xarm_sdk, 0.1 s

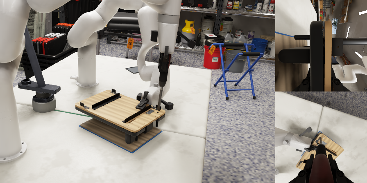R 518 -10 281, -1 -9 -100, 25 -96 8, 34. L 448 -18 82, -14 -99 -2, -1 -2 100, 24. Camera 670 -1010 610, -22 89 -40, 96 26 5
right.set_servo_cartesian([518.3, -10.2, 281.1, 175.2, 1.6, 14.5])
right.set_gripper_position(324)
left.set_servo_cartesian([447.7, -18.1, 82.4, 90.9, -0.5, -7.9])
left.set_gripper_position(232)

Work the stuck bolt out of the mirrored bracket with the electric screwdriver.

right.set_servo_cartesian([515.9, -9.4, 281.1, 175.0, 1.0, 23.5])
right.set_gripper_position(8)
left.set_servo_cartesian([444.3, -22.0, 76.7, 93.1, -0.2, -7.6])
left.set_gripper_position(3)
